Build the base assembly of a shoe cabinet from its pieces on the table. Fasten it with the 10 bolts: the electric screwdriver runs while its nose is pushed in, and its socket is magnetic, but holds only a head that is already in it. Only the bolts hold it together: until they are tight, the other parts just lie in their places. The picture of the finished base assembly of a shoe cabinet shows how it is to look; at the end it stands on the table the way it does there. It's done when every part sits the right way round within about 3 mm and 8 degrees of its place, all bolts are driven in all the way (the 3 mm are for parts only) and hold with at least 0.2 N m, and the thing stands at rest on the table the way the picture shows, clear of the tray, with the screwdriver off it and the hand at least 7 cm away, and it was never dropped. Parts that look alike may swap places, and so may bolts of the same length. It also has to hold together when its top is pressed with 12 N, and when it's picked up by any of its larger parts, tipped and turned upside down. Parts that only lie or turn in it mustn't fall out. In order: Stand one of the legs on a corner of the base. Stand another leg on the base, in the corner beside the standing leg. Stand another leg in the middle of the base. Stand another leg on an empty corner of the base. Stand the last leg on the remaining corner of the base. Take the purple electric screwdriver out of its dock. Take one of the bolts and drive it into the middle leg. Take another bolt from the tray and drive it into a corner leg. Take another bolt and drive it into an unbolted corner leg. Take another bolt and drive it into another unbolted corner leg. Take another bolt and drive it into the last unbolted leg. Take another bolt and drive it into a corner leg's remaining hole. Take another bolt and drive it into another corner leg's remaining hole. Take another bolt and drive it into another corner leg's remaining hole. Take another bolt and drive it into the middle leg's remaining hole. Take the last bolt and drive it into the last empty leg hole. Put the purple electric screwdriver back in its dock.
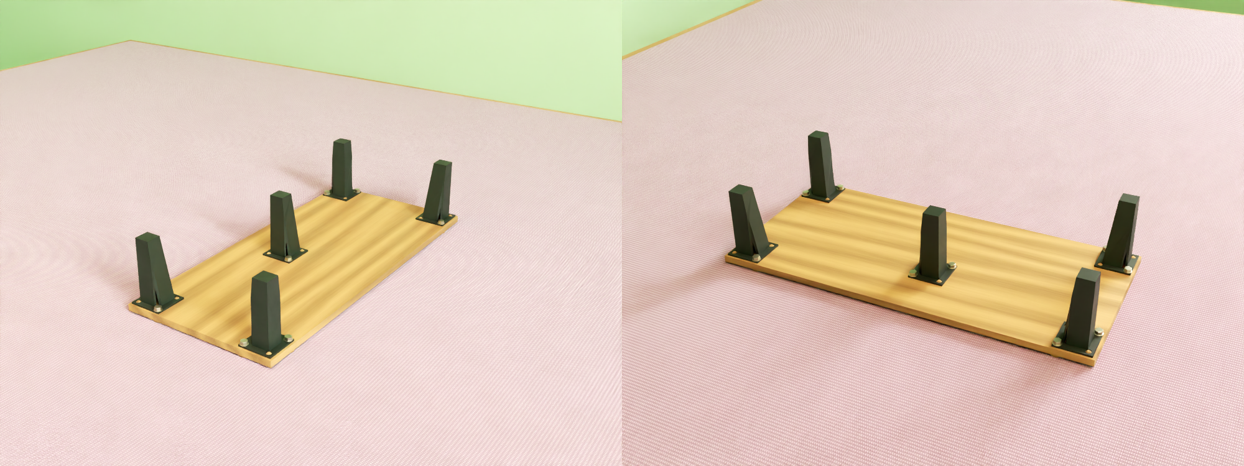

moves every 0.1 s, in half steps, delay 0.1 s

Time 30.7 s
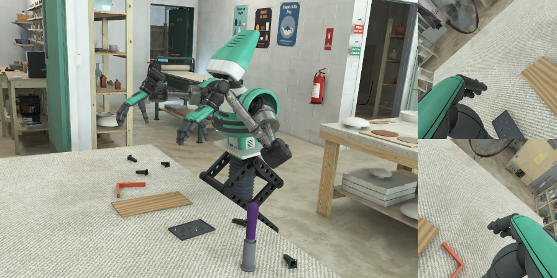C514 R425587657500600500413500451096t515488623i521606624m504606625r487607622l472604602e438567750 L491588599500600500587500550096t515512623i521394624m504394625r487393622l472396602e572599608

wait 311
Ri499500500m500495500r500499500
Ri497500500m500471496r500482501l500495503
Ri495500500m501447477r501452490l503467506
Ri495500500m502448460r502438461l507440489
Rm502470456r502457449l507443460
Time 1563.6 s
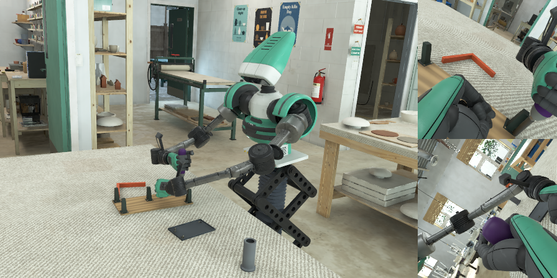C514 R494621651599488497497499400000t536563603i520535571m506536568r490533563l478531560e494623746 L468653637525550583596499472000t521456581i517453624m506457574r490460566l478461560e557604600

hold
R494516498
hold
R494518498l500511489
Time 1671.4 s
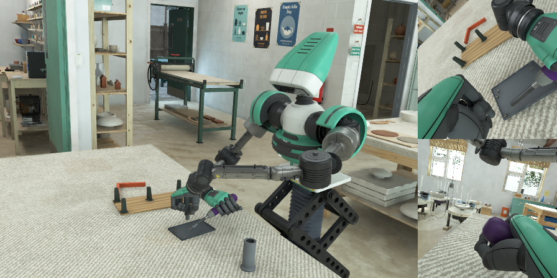C514 R536652577567570477531446422000t535563603i520535571m506536568r491533563l478532560e530630681 L491644551501600499562499421000t521456581i517452625m506457574r490460566l478461560e585585520

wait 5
Ri501511485
hold
hold
hold
Ri502510484m500509489r498511492
hold
hold
hold
hold
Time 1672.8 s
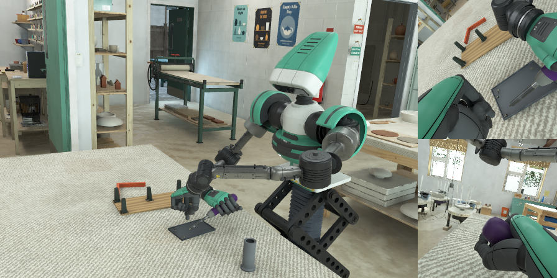C514 R536652577567570477531446422000t535563603i520535572m505536568r490533563l478532560e530630681 L491644551501600499562499421000t521456581i517452625m506457574r490460566l478461560e585585520

Rr499511492
hold
Rm501509488
hold
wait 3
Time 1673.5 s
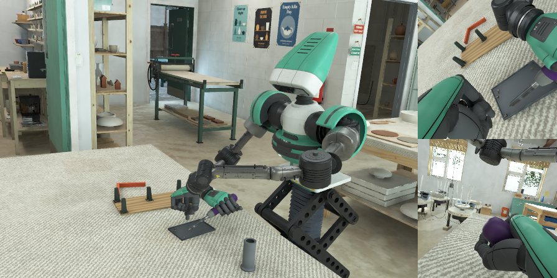C514 R536652577567570477531446422000t535563603i520535571m505536568r490533563l478532560e530630681 L491644551501600499562499421000t521456581i517452625m506457574r490460566l478461560e585585520

hold
hold
hold
Rm502509489r499511492
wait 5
Rm501509488
hold
Ri502510483
hold
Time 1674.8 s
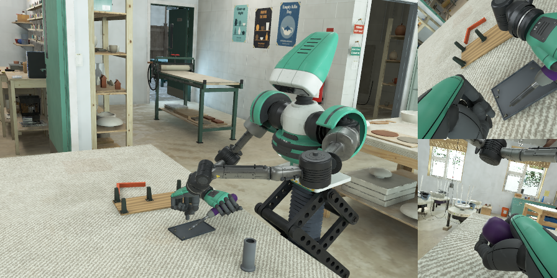C514 R536652577567570477531446422000t535563603i520535571m506536568r491533563l478532560e530630681 L491644551501600499562499421000t521456581i517452625m506457574r490460566l478461560e585585520

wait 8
Rr499512492
hold
hold
hold
hold
hold
hold
hold
Rm500509488
hold
hold
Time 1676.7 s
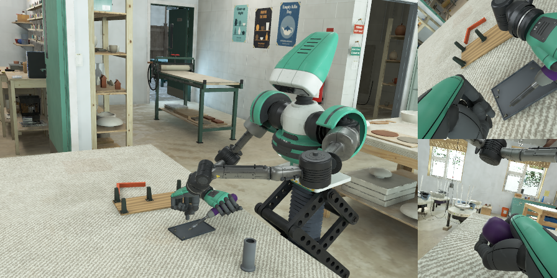C514 R536652577567570477531446422000t535563603i520535571m505536568r491533563l478532560e530630681 L491644551501600499562499421000t521456581i517452625m506457574r490460566l478461560e585585520

R500490502 L498498502500496500500
R498476502 L496500504502488496500
R482462501504506496500 L490500506508476494500e494492502
R456450493512516488500 L482500513512462490500
R432446490517526479500m501509489 L478498515516452487500
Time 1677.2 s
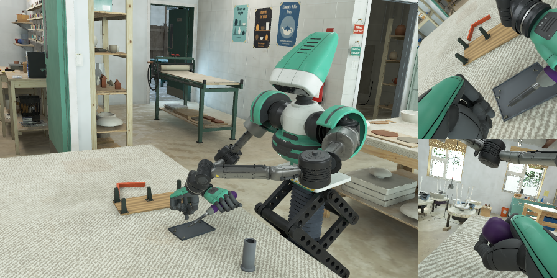C514 R535648578568570477529446421000t535563603i520535571m505536568r491533563l478532560e529630681 L490644552503600502568499427000t521456581i517452625m506457574r490460566l478461560e585584521

R420444489517532475500 L479502517518448487500
R418444487517532471500 L478500515520448489500
R417442481515532469500 L481498517520448491500
R417442479513534470500e476480495 L483498517520446493500e502488494
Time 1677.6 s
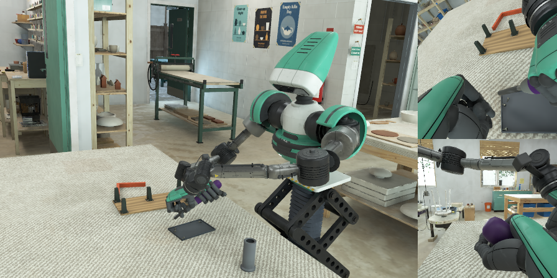C514 R517635574576558469498455411000t535563603i520535571m505536568r491533563l478532560e523625680 L485644556509598519592499460000t521456581i517452625m506457574r490460566l478461560e584583521

R417440481511534470500 L480500515522446495500
R418438487507534468500r499511492 L480500515522448497500
R420434489503534468500 L481502517522448499500
R420438489501534468500 L483500517522446501500e502480496
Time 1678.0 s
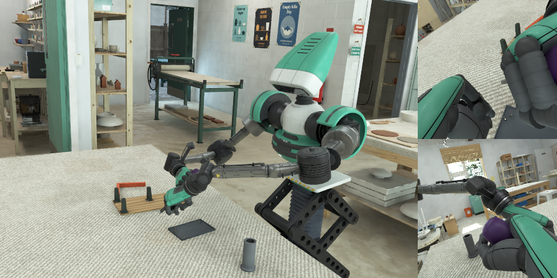C514 R500623570579541454467465412000t535563603i520535571m505536568r491533563l478532560e520622679 L480644560502594535600499497000t521456581i517452625m506457574r490460566l478461560e584581520

R420438489499532468500 L485500517522446503500
R420442487497532466500 L487502516520446505500
R419444485495534466500m502509489e490488492 L487504518520446507500
R421448485491534468500 L485504521520446509500
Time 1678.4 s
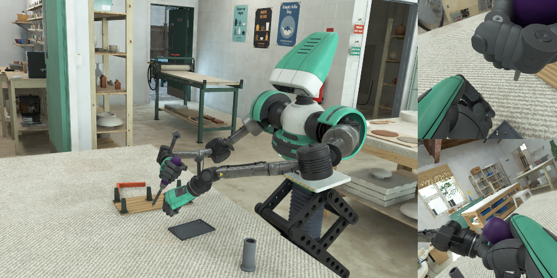C514 R483609567574521436440476423000t535563603i520535571m505536568r491533563l478532560e517619677 L476644564483587546594500534000t521456581i517452625m506456574r490460566l478461560e584580520

R426444488489534468500 L485502519520448511500
R430446490487534470500 L486500514516454511500
R434448488485532472500 L490498510510466510500
R446458488485526478500 L492498508506480508500
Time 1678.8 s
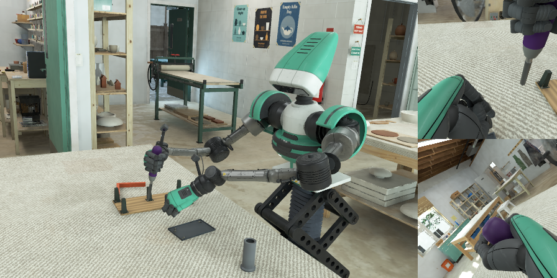C514 R466598564559499419420487442000t535563603i520535571m506536568r491533563l478532560e517618674 L473644567461579547577500564000t521456581i517452625m506457574r490460566l478461560e585590522

R460470491490520486500
R478482495496512492500e494494498
Rm501509488 L502498500500498500500
R500496500500502500500 L502498500
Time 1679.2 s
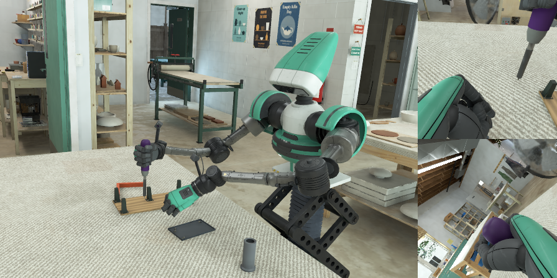C514 R458592562549488413413492452000t535563603i520535571m506536568r491533563l478532560e516618673 L472644568456577546573500568000t521456581i517452625m506457574r490460566l478461560e585591523

hold
hold
hold
Rr498511492
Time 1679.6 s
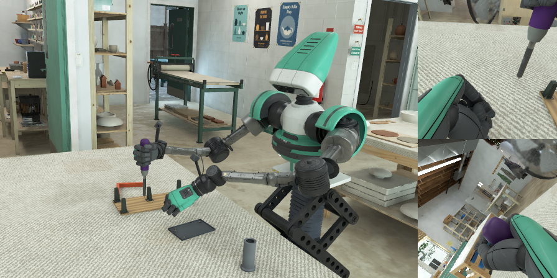C514 R458592562548487413412491453000t535563603i520535571m506536568r491533563l478532560e516618673 L472644568456577546573500569000t521456581i517452625m506457574r490460566l478461560e585591523

R500498502502500500500
B500498500
B502491500
B505479500
B508465501
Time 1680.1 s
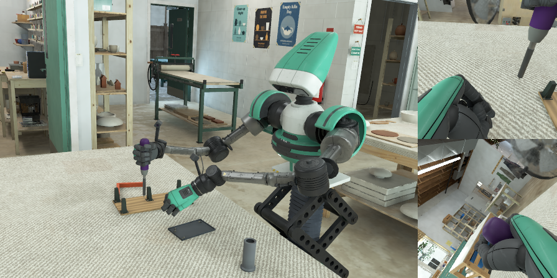C514 R457592563548488413412492453000t535563603i520535571m506536568r490533563l478532560e515618674 L471644569456577546573500569000t521456581i517452625m506457574r490460566l478461560e584591524

B510454501
R494500508 B512445501
B514440501
B514437501
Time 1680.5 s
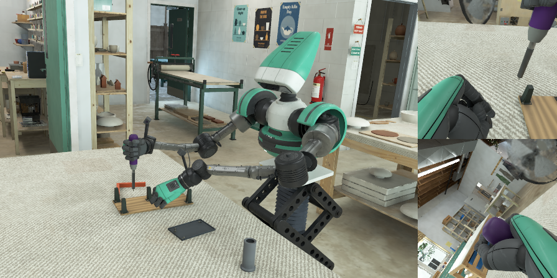C514 R441592582548487413412492452000t535563603i520535571m506536568r490533563l478532560e499618692 L455644587456577546572500569000t521456581i517452625m506457574r490460566l478461560e568591542

Rm500509489r499512492 B514439501
B512444501
B511452500
B508462500
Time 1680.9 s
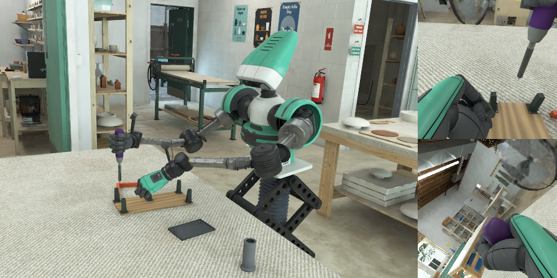C514 R426592598548487413412492452000t535563603i520535571m505536568r491533563l478532560e486618706 L440644604456577546572500569000t521456581i517452625m506457574r490460566l478461560e555591557

Rm501509489 B506475500
hold
hold
hold
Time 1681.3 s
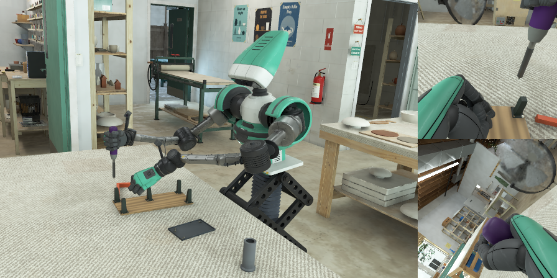C514 R420592605548487413412492452000t535563603i520535571m505536568r491533563l478532560e478618715 L434644610456577546572500569000t521456581i517452625m506457574r490460566l478461560e548591565

hold
hold
hold
hold
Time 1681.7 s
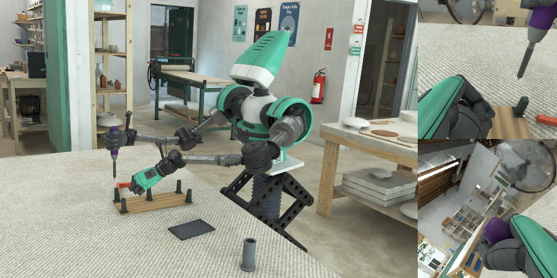C514 R421592604548487413412492452000t535563603i520535571m505536568r491533563l478532560e478618715 L434644610456577546572500569000t521456581i517452625m506457574r490460566l478461560e548591565

hold
hold
hold
hold
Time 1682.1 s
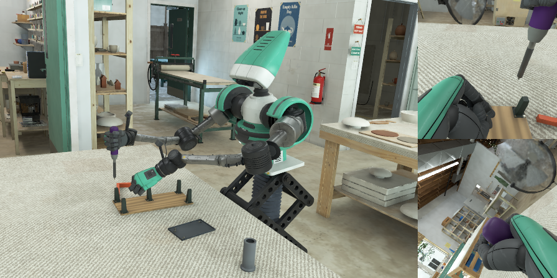C514 R421592604548487413413492452000t535563603i520535571m505536568r491533563l478532560e478618715 L435644610456577546572500569000t521456581i517452625m506457574r490460566l478461560e548591565

Rm502509489
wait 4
Ri501510483
hold
hold
Rm501509489
hold
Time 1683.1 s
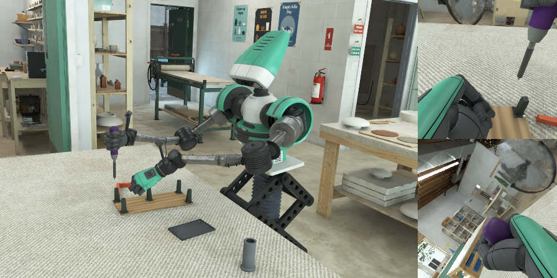C514 R421592604548487413413492452000t535563603i519535571m506536568r491533563l478532560e478618715 L434644610456577546572500569000t521456581i517452625m506457574r490460566l478461560e548591565

Ri502510483
hold
R502502500 L502502502
R502510502r499512492 L502510502
R502522504 L500524504
R500534506 L500538506
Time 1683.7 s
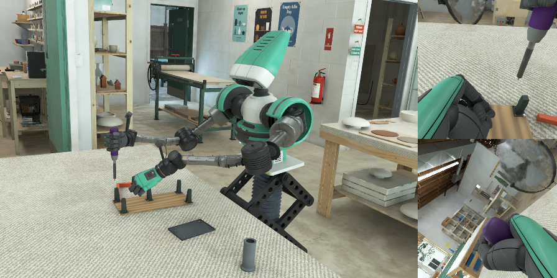C514 R421594604548487413412492452000t535563603i520535571m506536568r491533563l478532560e479619715 L434647610456577546572500569000t521456581i517452625m506457574r490460566l478461560e548593566

R498538506 L502542508
R498530504 L502534504
R500516502 L500520504
R500506500 L500508502
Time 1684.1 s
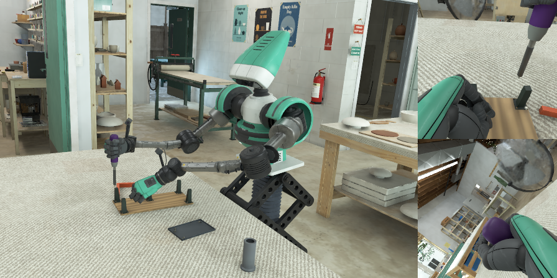C514 R421601605548487413412492452000t535563603i520535571m506536568r491533563l478532560e482621714 L434654611456577546572500569000t521456581i517452625m506457574r490460566l478461560e547597568

hold
hold
hold
hold
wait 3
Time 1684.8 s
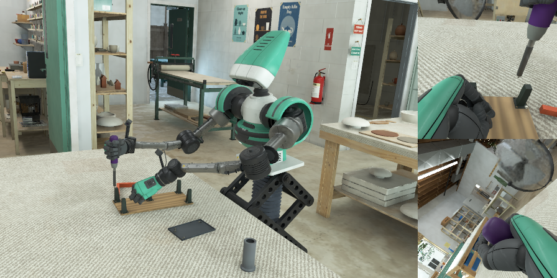C514 R420601605548487413413492452000t535563603i520535571m506536568r491533563l478532560e482621713 L434654611456577546572500569000t521456581i517452625m506457574r490460566l478461560e547597568

hold
hold
hold
Rm500509489
hold
hold
hold
hold
Rm501509489
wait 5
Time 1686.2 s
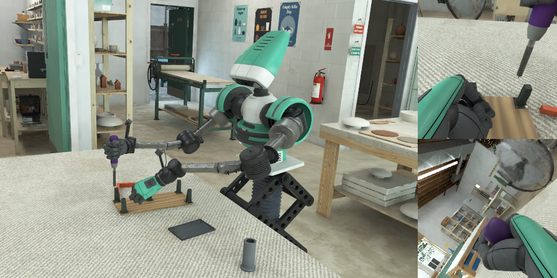C514 R420601605548487413412492452000t535563603i520535571m505536568r491533563l478532560e482621713 L434654611456577546572500569000t521456581i517452625m506457574r490460566l478461560e547597568

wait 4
Rm502509489
hold
hold
hold
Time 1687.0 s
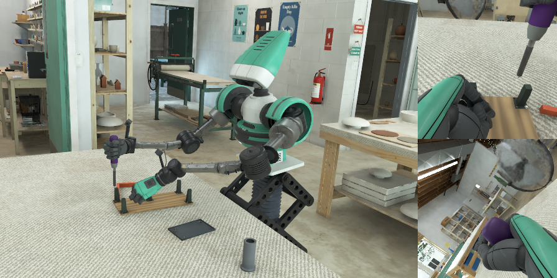C514 R420601605548487413413492452000t535563603i520535571m506536568r491533563l478532560e482621713 L434654611456577546572500569000t521456581i517452625m506457574r490460566l478461560e547597568

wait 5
Rr498511492
Rm501509489
hold
hold
hold
Ri502510484
hold
hold
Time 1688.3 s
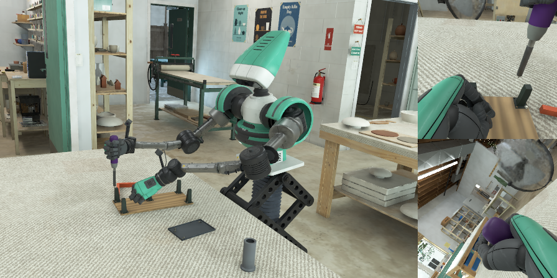C514 R420601605548487413413492452000t535563603i520535571m506536568r490533563l478532560e482621713 L434654611456577546572500569000t521456581i517452625m506457574r490460566l478461560e547597568

hold
hold
hold
Rr499512492
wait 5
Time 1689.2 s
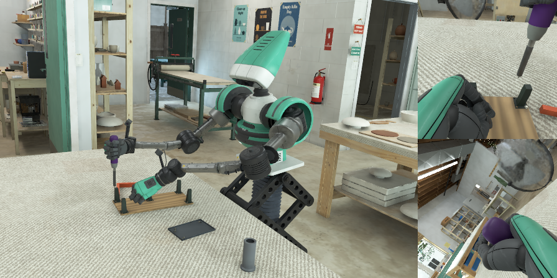C514 R420601605548487413412492452000t535563603i520535571m506536568r491533563l478532560e482621713 L434654611456577546572500569000t521456581i517452625m506457574r490460566l478461560e547597568

hold
hold
Rm500509488
hold
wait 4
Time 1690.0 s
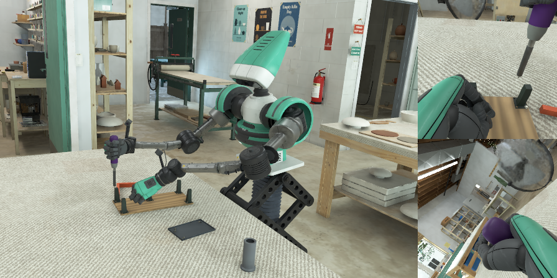C514 R420601605548487413413492452000t535563603i520535571m505536568r491533563l478532560e482621713 L434654611456577546572500569000t521456581i517452625m506457574r490460566l478461560e547597568

Rm501509489
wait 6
Rm502509489
hold
hold
hold
R502500502
R502510506
R502524508
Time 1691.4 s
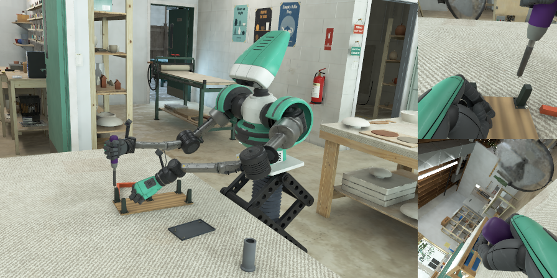C514 R421602605548487413413492452000t535563603i520535571m506536568r491533563l478532560e482621714 L434654611456577546572500569000t521456581i517452625m506457574r490460566l478461560e547597568

R502540508
R502548504r499512492
R502550502
R502542502m501509488
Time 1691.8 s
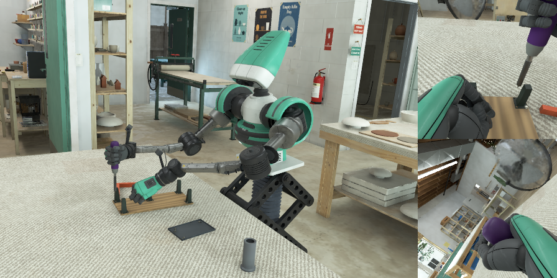C514 R421609606548487413413492452000t535563603i520535571m506536568r491533563l478532560e484624713 L434654611456577546572500569000t521456581i517452625m506457574r490460566l478461560e547597568

R502532502i502510483
R500522502
hold
R502502500
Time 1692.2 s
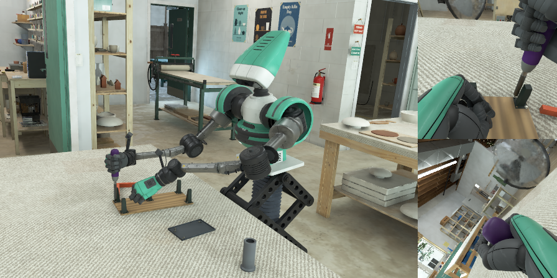C514 R421617607548487413412492452000t535563603i520535571m506536568r491533563l478532560e486625710 L434654611456577546572500569000t521456581i517452625m506457574r490460566l478461560e547597568

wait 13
Rm500509489
hold
hold
hold
Rm501509489
hold
hold
hold
hold
hold
hold
hold
hold
Rr498511492
hold
hold
Rm502509489
hold
Ri502510484
hold
hold
Rr499512492
hold
hold
Rm501509489
R500500502
hold
R500502502
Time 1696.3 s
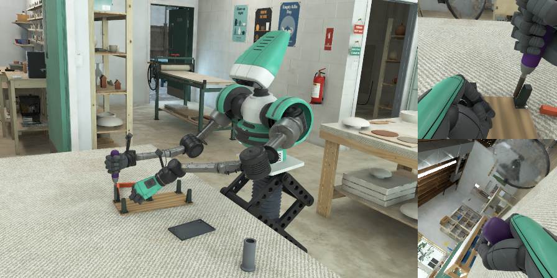C514 R421617607548487413413492452000t535563603i520535571m506536568r491533563l478532560e486625710 L434654611456577546572500569000t521456581i517452625m506457574r490460566l478461560e547597568

R500504502
R500502500
hold
R502496500
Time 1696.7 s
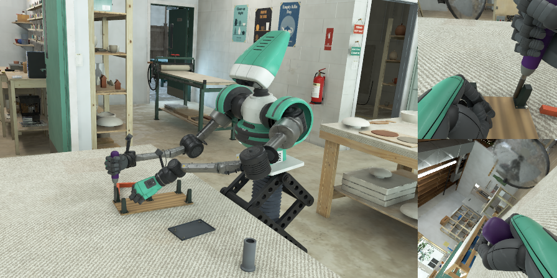C514 R421618607548487413413492452000t535563603i520535571m506536568r491533563l478532560e486625710 L434654611456577546572500569000t521456581i517452625m506457574r490460566l478461560e547597568

hold
R500498502
R498500502
R496500500
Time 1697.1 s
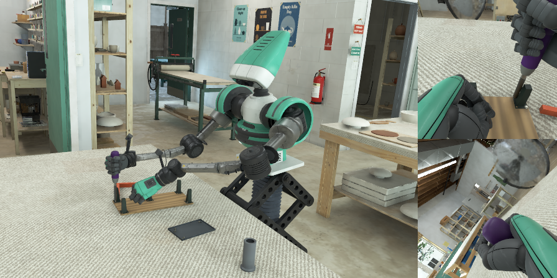C514 R421618607548487413413492452000t535563603i520535571m506536568r491533563l478532560e486625710 L434654611456577546572500569000t521456581i517452625m506457574r490460566l478461560e547597568

R500498498i501510484
R504496498502500502500l500511490
hold
R502498502
